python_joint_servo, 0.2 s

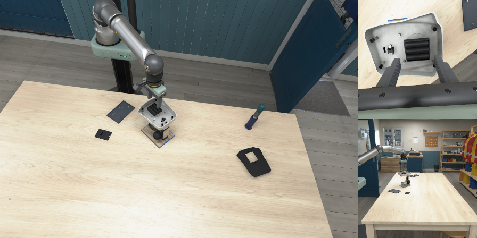R joints -21 54 30 55 -24 77 -92, 595 386 1023, 0 0 -100, -67 -75 0, 60. Torso joints 548. Base. Camera 1222 477 1788, -57 4 -82, -7 99 9
arm.servo_j([-0.373, 0.942, 0.529, 0.955, -0.427, 1.341, -1.601])
arm.gripper.move(0.060)
torso.move(0.548)
base.move(0.000, 0.000, 0.000)

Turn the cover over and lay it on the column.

arm.servo_j([-0.375, 0.943, 0.529, 0.953, -0.427, 1.342, -1.601])
base.move(0.000, 0.010, 0.000)
